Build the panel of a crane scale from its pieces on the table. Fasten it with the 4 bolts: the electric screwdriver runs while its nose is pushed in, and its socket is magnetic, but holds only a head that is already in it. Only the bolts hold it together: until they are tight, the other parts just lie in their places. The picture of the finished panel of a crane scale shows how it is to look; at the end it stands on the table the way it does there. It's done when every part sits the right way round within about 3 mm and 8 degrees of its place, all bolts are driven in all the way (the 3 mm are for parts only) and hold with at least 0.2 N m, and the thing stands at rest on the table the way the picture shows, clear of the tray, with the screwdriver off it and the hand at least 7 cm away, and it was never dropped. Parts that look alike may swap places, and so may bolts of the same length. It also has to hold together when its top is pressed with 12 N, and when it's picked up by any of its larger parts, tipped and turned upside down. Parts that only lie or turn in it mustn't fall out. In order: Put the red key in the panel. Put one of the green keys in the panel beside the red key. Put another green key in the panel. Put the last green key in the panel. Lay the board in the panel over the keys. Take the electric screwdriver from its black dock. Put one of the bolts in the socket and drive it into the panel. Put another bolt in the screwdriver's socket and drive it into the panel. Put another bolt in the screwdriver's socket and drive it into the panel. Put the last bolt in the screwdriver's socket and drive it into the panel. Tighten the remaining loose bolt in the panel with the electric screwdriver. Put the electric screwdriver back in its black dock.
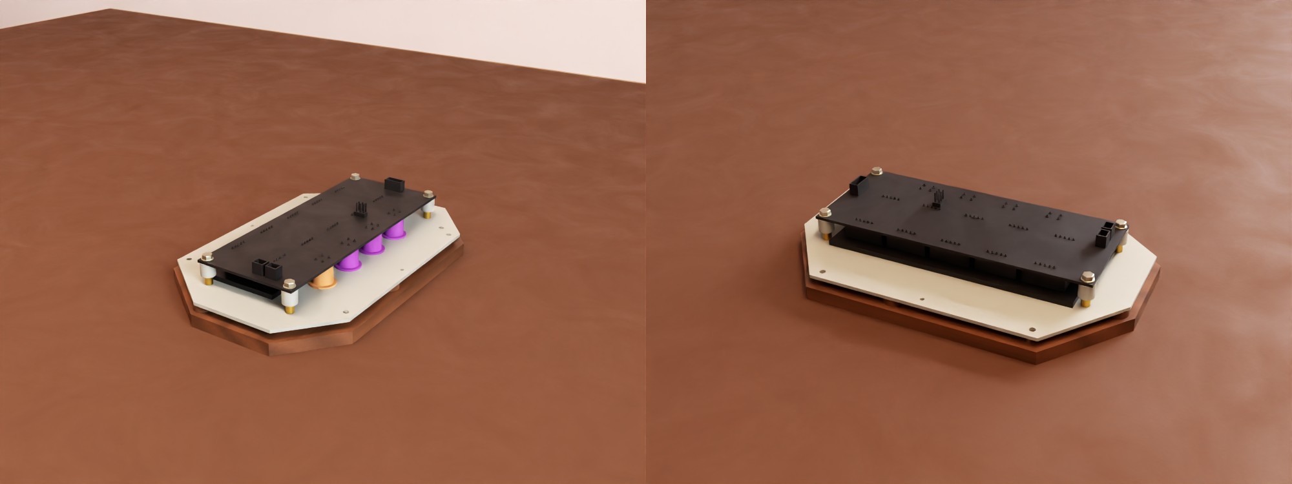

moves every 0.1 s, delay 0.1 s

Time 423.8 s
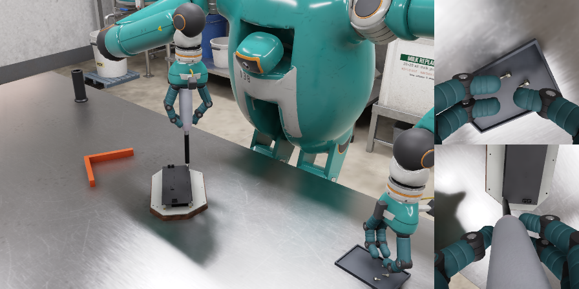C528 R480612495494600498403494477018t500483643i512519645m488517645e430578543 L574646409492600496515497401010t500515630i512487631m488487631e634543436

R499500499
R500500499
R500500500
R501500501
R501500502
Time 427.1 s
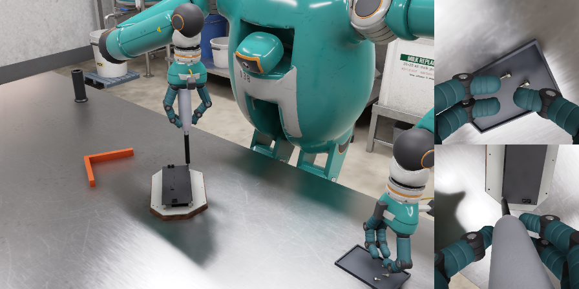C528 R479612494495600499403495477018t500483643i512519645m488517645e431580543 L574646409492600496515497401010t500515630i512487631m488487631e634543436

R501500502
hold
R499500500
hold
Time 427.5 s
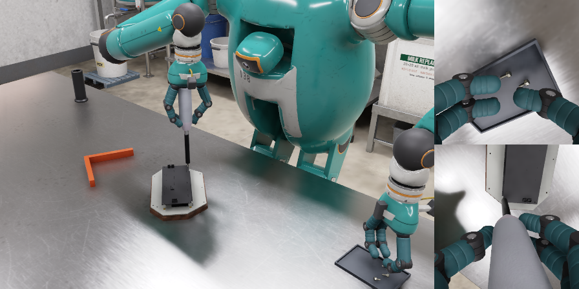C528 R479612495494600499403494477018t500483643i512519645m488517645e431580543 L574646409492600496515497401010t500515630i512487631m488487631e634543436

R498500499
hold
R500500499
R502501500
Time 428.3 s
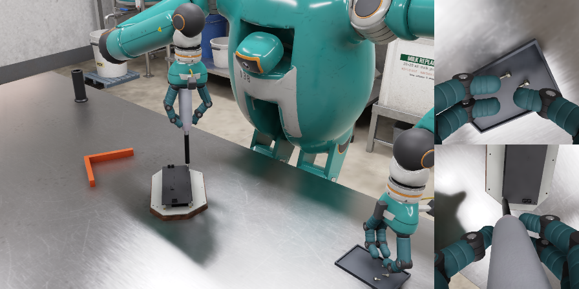C528 R480612495494600499403494477018t500483643i512519645m488517645e431580542 L574646409492600496515497401010t500515630i512487631m488487631e634543436

R499500501
hold
hold
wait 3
Re501506500
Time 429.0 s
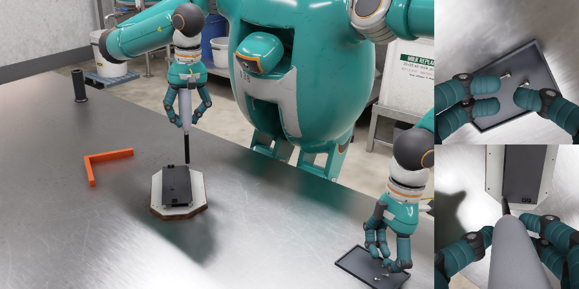C528 R479612495494600498403494477018t500483643i512519645m488517645e431580543 L574646409492600496515497401010t500515630i512487631m488487631e634543436

hold
hold
hold
hold
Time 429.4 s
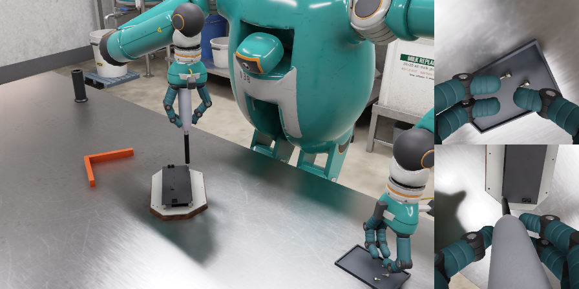C528 R479612495494600498403494477018t500483643i512519645m488517645e432581543 L574646409492600496515497401010t500515630i512487631m488487631e634543436

R499501501
R498501501
R498500501
R499500500
R500500499
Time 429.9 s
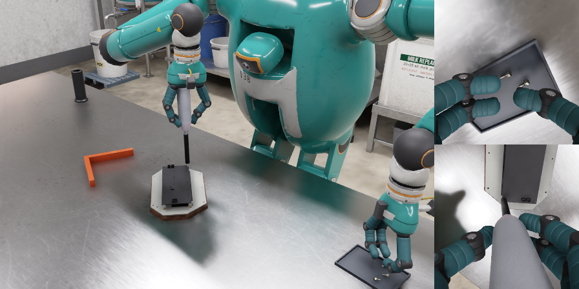C528 R479612495495600499403494477018t500483643i512519645m488517645e431581543 L574646409492600496515497401010t500515630i512487631m488487631e634543436

R501500498
R502500498
R501500500
hold
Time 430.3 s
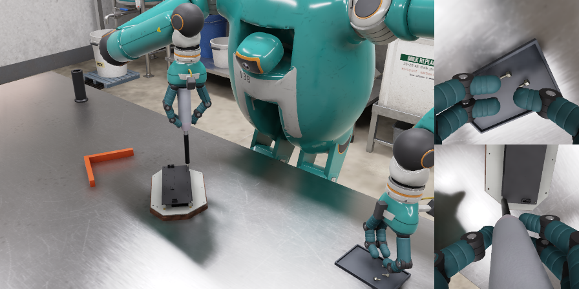C528 R479612495494600499403494477018t500483643i512519645m488517645e432581543 L574646409492600496515497401010t500515630i512487631m488487631e634543436

R499500502
R499500502
hold
R500500499
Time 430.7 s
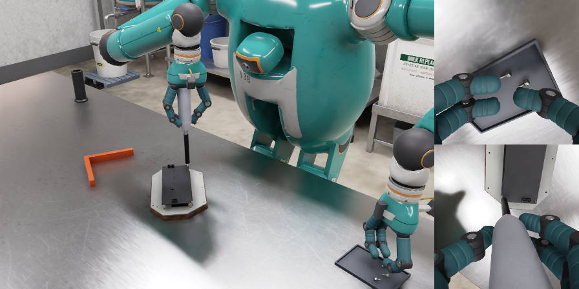C528 R479612495494600498403494477018t500483643i512519645m488517645e431581543 L574646409492600496515497401010t500515630i512487631m488487631e634543436

R500500498
R500500498
hold
R500501500
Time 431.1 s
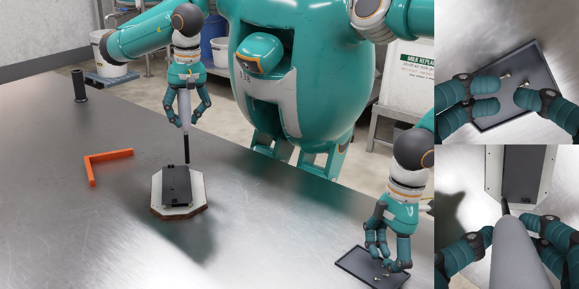C528 R479612495495600499403494477018t500483643i512519645m488517645e431581543 L574646409492600496515497401010t500515630i512487631m488487631e634543436

R500500501
R501500501
hold
hold
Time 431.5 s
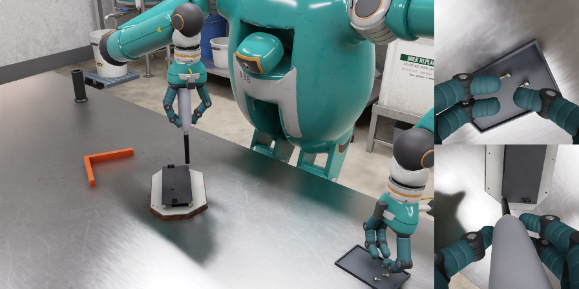C528 R479612495494600499403494477018t500483643i512519645m488517645e432581543 L574646409492600496515497401010t500515630i512487631m488487631e634543436

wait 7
R499501500
hold
R498500500
hold
R500500500
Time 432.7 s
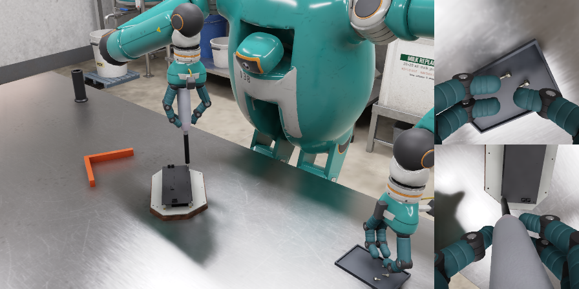C528 R479612495495600499403494477018t500483643i512519645m488517645e431581543 L574646409492600496515497401010t500515630i512487631m488487631e634543436

R501500501
R502500501
R502500501
R500500501
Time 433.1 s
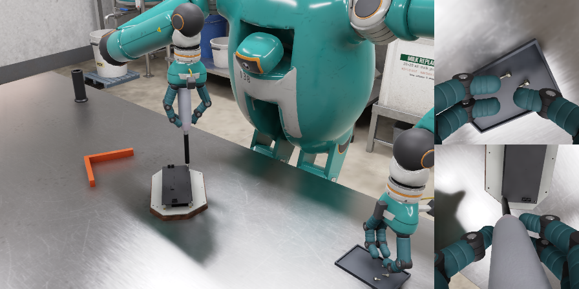C528 R479612495494600498403494477018t500483643i512519645m488517645e431581543 L574646409492600496515497401010t500515630i512487631m488487631e634543436

hold
R498500500
R498500500
R499500500
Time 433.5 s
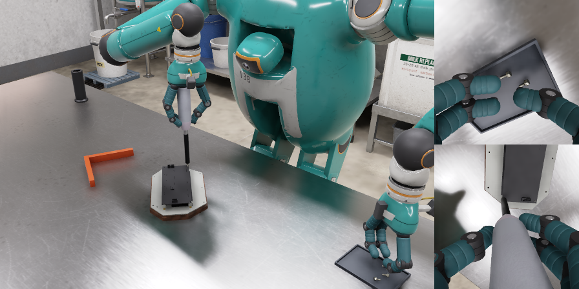C528 R479612495495600498403494477018t500483643i512519645m488517645e431581543 L574646409492600496515497401010t500515630i512487631m488487631e634543436

R501500499
R502500498
hold
hold
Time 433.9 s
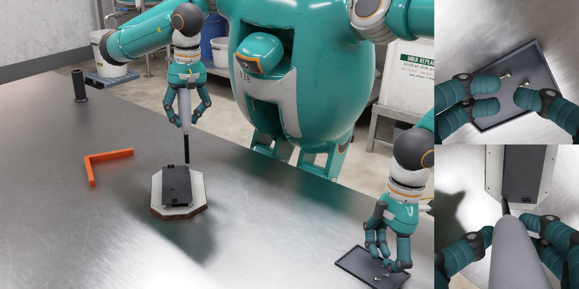C528 R479612495494600499403494477018t500483643i512519645m488517645e431581543 L574646409492600496515497401010t500515630i512487631m488487631e634543436

R500500501
hold
R500500501
hold
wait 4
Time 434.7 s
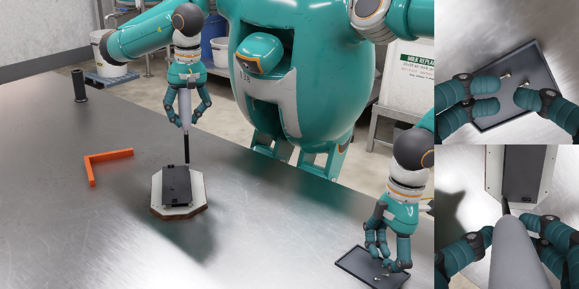C528 R479612495494600498403494477018t500483643i512519645m488517645e431581543 L574646409492600496515497401010t500515630i512487631m488487631e634543436

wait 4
R499501500
R498501500
R498500501
hold
R500500499
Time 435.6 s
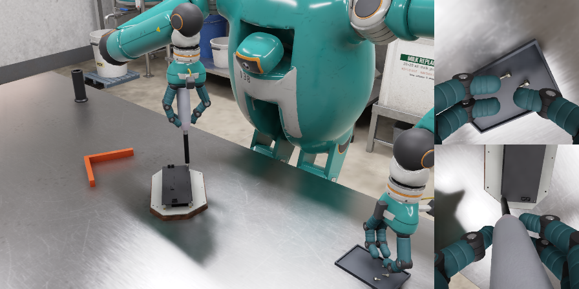C528 R479612495495600499403494477018t500483643i512519645m488517645e431581544 L574646409492600496515497401010t500515630i512487631m488487631e634543436

R502500499
R503500499
hold
R500500501
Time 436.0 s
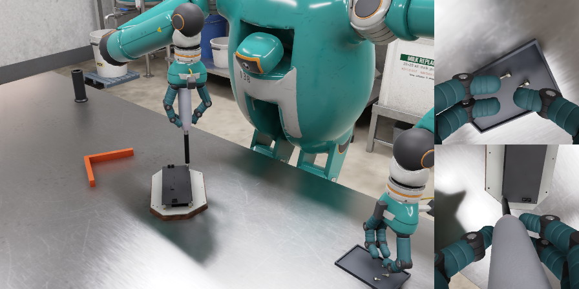C528 R479612495494600498403494477018t500483643i512519645m488517645e432581543 L574646409492600496515497401010t500515630i512487631m488487631e634543436

R499500502
R498500502
hold
R500500499
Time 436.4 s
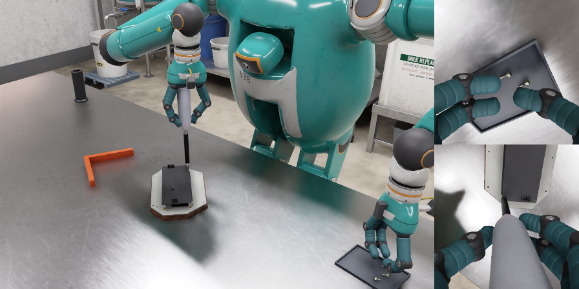C528 R479612496494600498403494477018t500483643i512519645m488517645e431581544 L574646409492600496515497401010t500515630i512487631m488487631e634543436

R500500498
R500500497
hold
R501500500
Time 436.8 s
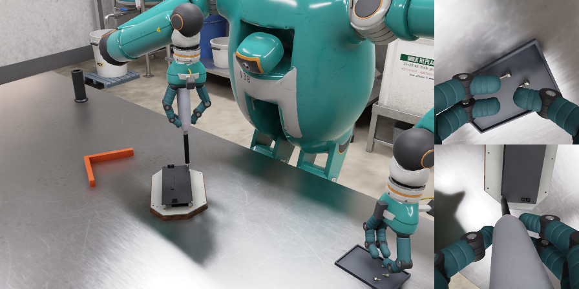C528 R479612495495600499403494477018t500483643i512519645m488517645e431581543 L574646409492600496515497401010t500515630i512487631m488487631e634543436

hold
R500500501i500474488
R500500501
hold
hold
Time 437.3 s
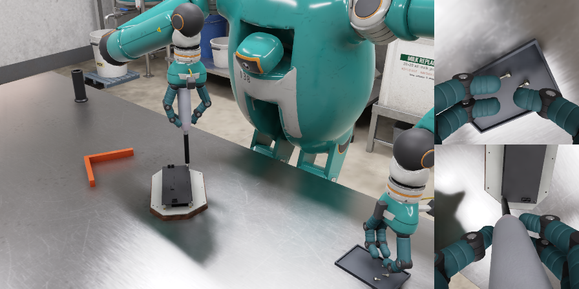C528 R479612495494600498403494477018t500483643i512519645m488517645e431581543 L574646409492600496515497401010t500515630i512487631m488487631e634543436

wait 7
R500501500
R499501499
hold
hold
R500500501
R501500502
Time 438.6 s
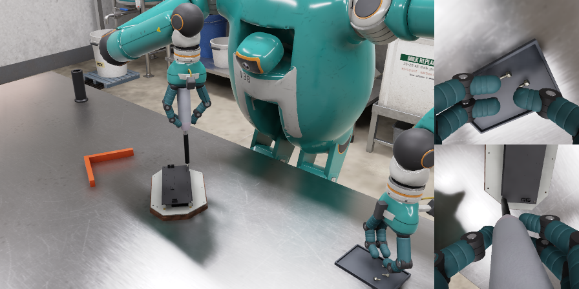C528 R479612495495600499403494477018t500483643i512519645m488517645e431581543 L574646409492600496515497401010t500515630i512487631m488487631e634543436

R501500502
hold
R499500500
R498500499
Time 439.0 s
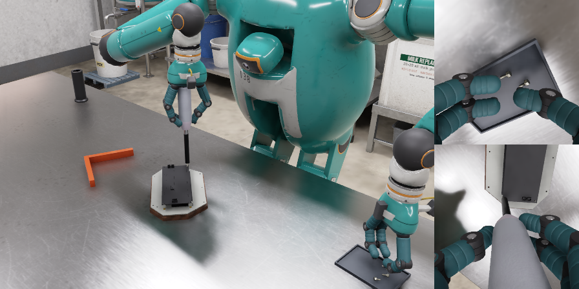C528 R479612496494600498403494477018t500483643i512519645m488517645e431581543 L574646409492600496515497401010t500515630i512487631m488487631e634543436

R498500499
R499500499
R501500499
R502500500
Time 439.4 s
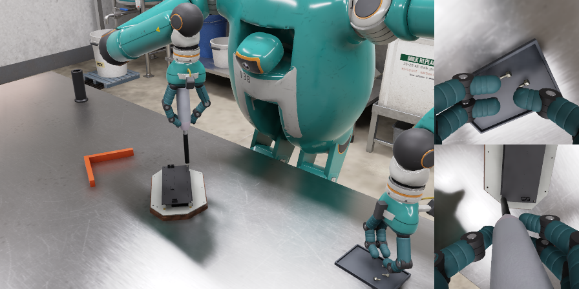C528 R479612495495600499403494477018t500483643i512519645m488517645e431581543 L574646409492600496515497401010t500515630i512487631m488487631e634543436

R502500500
R502500500
R501500500
hold
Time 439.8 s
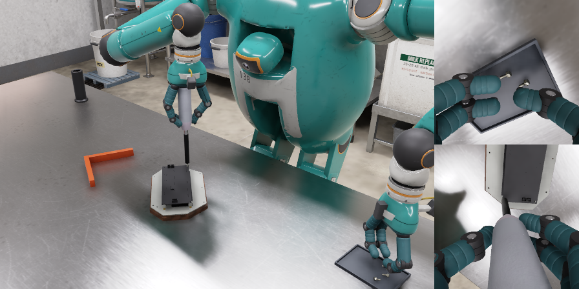C528 R479612495494600498403494477018t500483643i512519645m488517645e432581543 L574646409492600496515497401010t500515630i512487631m488487631e634543436

R499500501
hold
hold
hold
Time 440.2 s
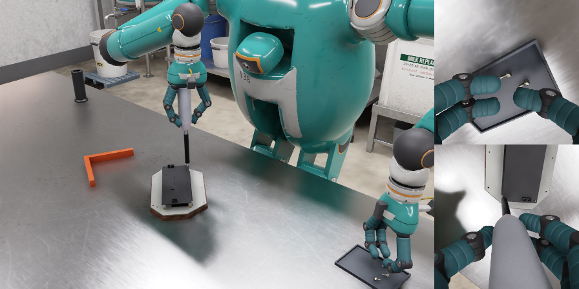C528 R479612495494600498403494477018t500483643i512519645m488517645e431581543 L574646409492600496515497401010t500515630i512487631m488487631e634543436

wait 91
Ri500474489
hold
Rm500480491
hold
hold
hold
hold
hold
hold
hold
hold
hold
hold
hold
hold
Rt500526487
hold
hold
hold
hold
hold
hold
hold
hold
hold
hold
hold
hold
hold
hold
hold
hold
hold
hold
hold
hold
hold
hold
hold
hold
hold
hold
hold
hold
hold
hold
hold
hold
hold
hold
hold
hold
hold
hold
hold
hold
hold
hold
hold
hold
hold
hold
hold
hold
hold
hold
hold
hold
hold
hold
hold
R500499500e497493501
R499498500e495489501
Re494489502
R499499500
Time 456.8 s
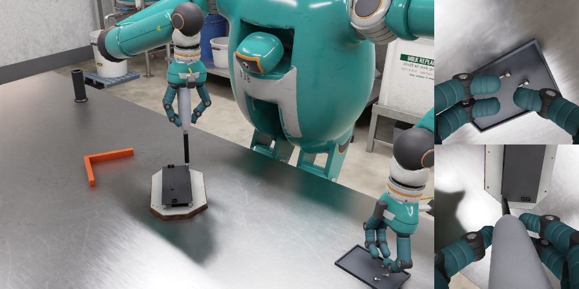C528 R479611495495600499403494477018t500483643i512519645m488517645e430578544 L574646409492600496515497401010t500515630i512487631m488487631e634543436

R499499500
hold
hold
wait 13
Re497495500
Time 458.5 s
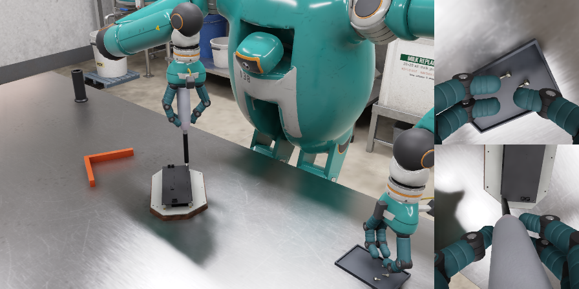C528 R479611495494600499403494477018t500483643i512519645m488517645e430578544 L574646409492600496515497401010t500515630i512487631m488487631e634543436

R501500499e496492500
Re496491500
R500499500e500501500 L500500500
Rt500526486
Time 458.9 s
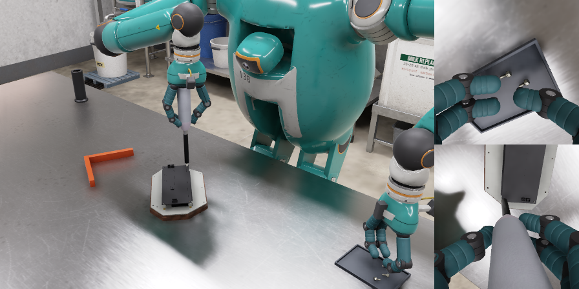C528 R479612495494600499403494477018t500483643i512519645m488516645e429576544 L574646409492600496515497401010t500515630i512487631m488487631e634543436

hold
hold
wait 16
R500498499e498494500
Re496489500
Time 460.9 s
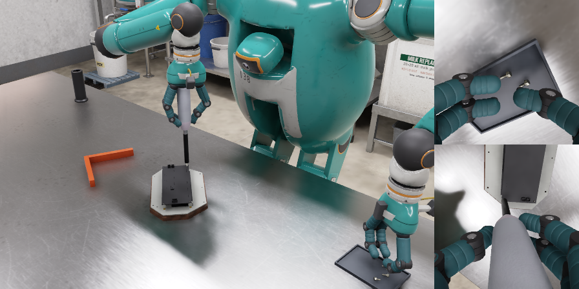C528 R479612495495600499403494477018t500483643i512519645m488516645e429576543 L574647409492600496515497401010t500515630i512487631m488487631e634543436

R500498499
Re497493500
hold
hold
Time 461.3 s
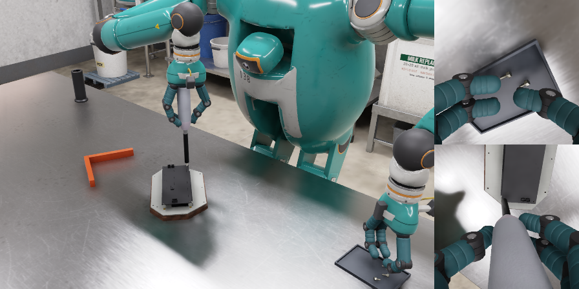C528 R479611495494600499403494477018t500483643i512519645m488516645e428572543 L574647409492600496515497401010t500515630i512487631m488487631e634543436

hold
hold
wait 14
R501500501e498495501
R501501501e497492501
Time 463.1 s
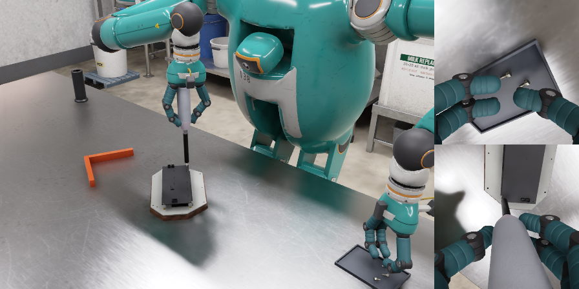C528 R479611495495600499403494477018t500483643i512519645m488516645e427572543 L574647409492600496515497401010t500515630i512487631m488487631e634543436

R500502501e497492501
R500502501e497493501
R500499500m500481492e501502500
hold
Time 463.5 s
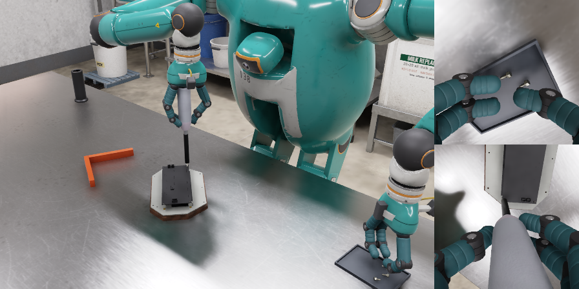C528 R479612495494600498403494477018t500483643i512519645m488516645e427570544 L574647409492600496515497401010t500515630i512487631m488487631e634543436

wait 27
Ri500474488
hold
hold
hold
hold
hold
hold
hold
hold
hold
hold
hold
hold
hold
hold
hold
hold
hold
hold
hold
hold
hold
hold
hold
hold
R500500500
hold
R500501500
hold
R499500500
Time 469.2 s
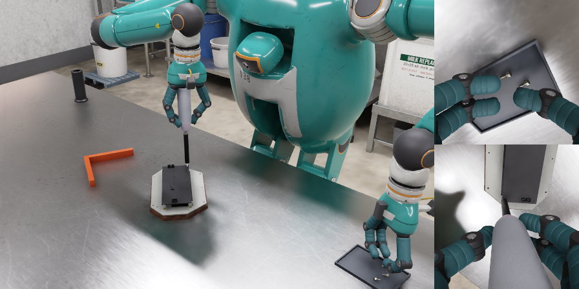C528 R479612495495600499403494477018t500483643i512519645m488516645e427570544 L574647409492600496515497401010t500515630i512487631m488487631e634543436

hold
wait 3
R499499500
hold
hold
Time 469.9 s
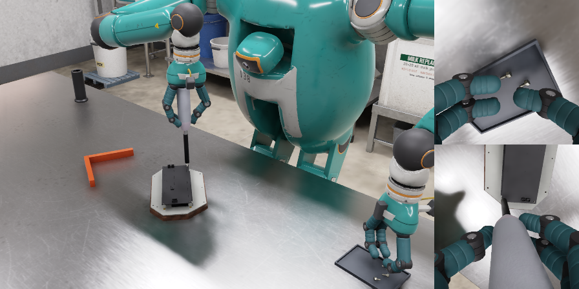C528 R478612495495600499403494477018t500483643i512519645m488516645e427570544 L574647409492600496515497401010t500515630i512487631m488487631e634543436

R500500500
hold
R500500500
R500500500
hold
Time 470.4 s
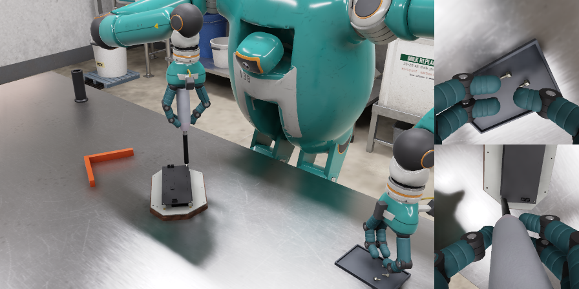C528 R478612495495600499403494477018t500483643i512519645m488516645e427571544 L574647409492600496515497401010t500515630i512487631m488487631e634543436

R501500500
R501500500
R501500500
hold
hold
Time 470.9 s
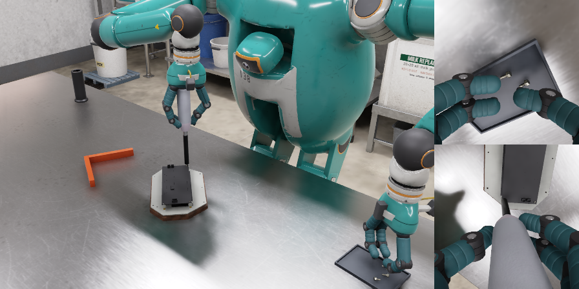C528 R479612495494600499403494477018t500483643i512519645m488516645e427571544 L574647409492600496515497401010t500515630i512487631m488487631e634543436

hold
hold
Re503513501
Re503513501
hold
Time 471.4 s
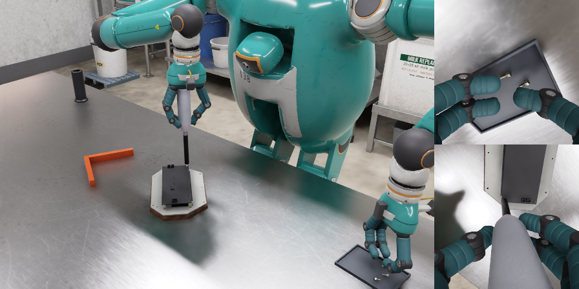C528 R479612495495600499403494477018t500483643i512519645m488516645e428573544 L574647409492600496515497401010t500515630i512487631m488487631e634543436

hold
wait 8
R500500500
R500501500
R500502500e497494501
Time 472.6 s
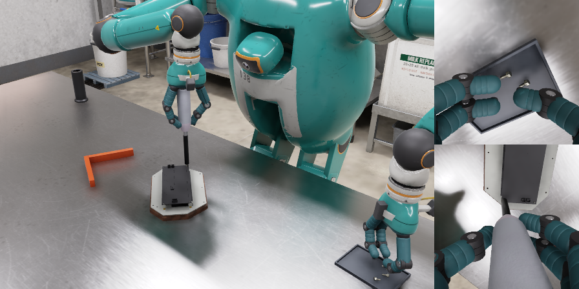C528 R479613495494600499403494477018t500483643i512519645m488516645e428573544 L574647409492600496515497401010t500515630i512487631m488487631e634543436

R501502500e496491501
R500499500e500501500
hold
hold
